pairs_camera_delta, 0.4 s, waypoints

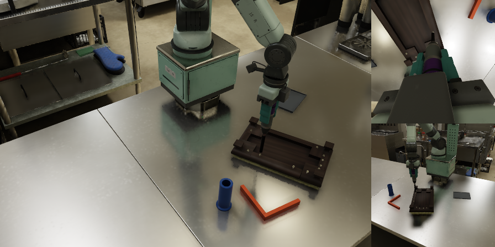R 254 -24 1061, 0 76 65, -63 50 -59, 33. Camera 882, 0 -76 -65

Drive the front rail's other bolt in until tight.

position x=+46 y=+7 z=-31 rotation rx=+0.5 ry=+0.0 rz=+0.0 grip=-10
